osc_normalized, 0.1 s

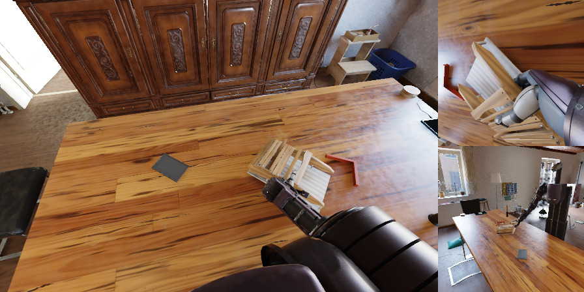R 313 -429 111, 46 -86 -24, -26 13 -96, 65, tips 13 1 104, 18 78 106, 4 78 105, -10 78 102, -23 79 90. Base. Head -24 53. Camera 117 -33 784, 55 -24 -80, -41 -91 0

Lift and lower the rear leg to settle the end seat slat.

[0.000, 0.000, 0.004, 0.000, 0.000, 0.000, -0.56, 0.000, 0.000, 0.000, 0.000, 0.000, 0.000, 0.000, 0.000, 0.000, 0.000, 0.000, 0.000, 0.000, 0.000, 0.000, 0.000, 0.000, 0.000, 0.000, 0.000]
